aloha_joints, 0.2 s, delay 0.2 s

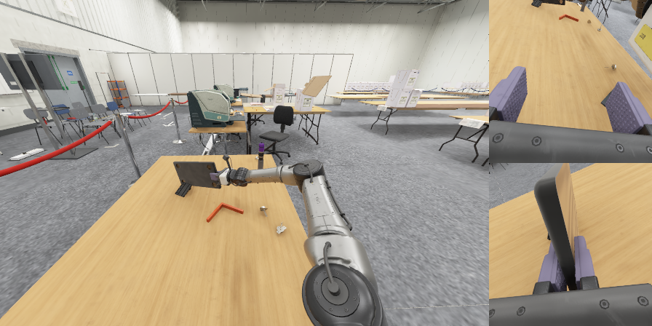R joints 63 98 -87 77 -111 -11 28, 452 -803 906, 94 -28 -21, -29 -96 0, 13. L joints 7 57 11 115 142 -78 125, 381 318 982, 0 -100 -9, -100 0 7, 94. Torso joints 189. Base. Head -81 27. Camera 174 -90 1368, 14 -88 -46, -99 -16 0
[0.125, 0.987, 0.195, 2.005, 2.472, -1.363, 2.183, 1.00, 1.098, 1.713, -1.510, 1.348, -1.932, -0.194, 0.495, 0.14, 0.189, 0.000, 0.000, 0.000, -1.415, 0.476]

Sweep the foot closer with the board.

[0.127, 0.986, 0.192, 2.004, 2.471, -1.363, 2.182, 1.00, 1.212, 1.723, -1.592, 1.492, -1.272, -0.184, -0.200, 0.00, 0.189, 0.000, 0.000, 0.000, -1.412, 0.478]
